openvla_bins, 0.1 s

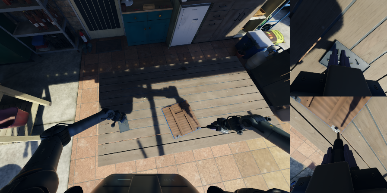R 533 235 758, 0 36 93, 36 -87 34, 29. L -206 209 950, 10 27 96, 69 68 -26, 10. Base. Head 0 69. Camera 1001, 0 -36 -93

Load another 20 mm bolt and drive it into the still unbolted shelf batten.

128 128 128 128 128 128 0 128 128 128 128 128 128 27 128 128 128 128 128
